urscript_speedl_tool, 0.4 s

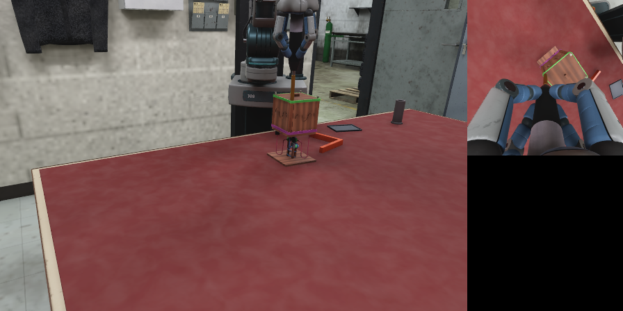R 162 74 984, 4 99 12, 86 -10 50, 25, tips 0 -20 156, 22 0 157, 0 24 157, -22 0 157. Base. Camera 1169, 1 36 93, 100 -2 0

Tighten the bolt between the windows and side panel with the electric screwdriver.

speedl(in_tool([0.009, -0.006, 0.002, -0.05, -0.06, 0.00]), a=5)
rq_move(238)
set_thumb([0.000, 0.000, 0.000])
set_index([0.000, 0.000, 0.000])
set_middle([0.000, 0.000, 0.000])
set_ring([0.000, 0.000, 0.000])
set_base([0.000, 0.000, 0.000])
